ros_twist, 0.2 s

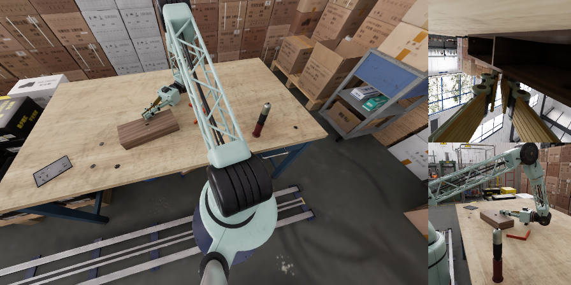R 660 -170 82, 0 100 -1, -100 0 4, 6. Base. Camera 17 148 668, 29 -49 -82, -86 -51 0

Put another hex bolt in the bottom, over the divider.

twist: {linear: {x: -0.001, y: 0.000, z: -0.009}, angular: {x: 0.00, y: 0.00, z: 0.00}}
gripper: {position: 0.000}
cmd_vel: {linear: {x: 0.000, y: 0.000}, angular: {z: 0.00}}
